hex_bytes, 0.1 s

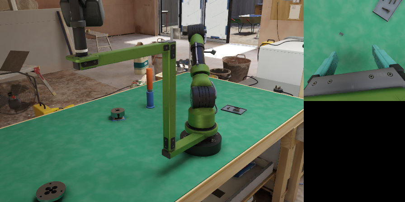R 280 453 1510, 23 97 -1, 1 -1 -100, 92. Camera 596, -1 37 93, 100 3 0

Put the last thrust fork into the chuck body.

8BB75D81C7DC7688D604A
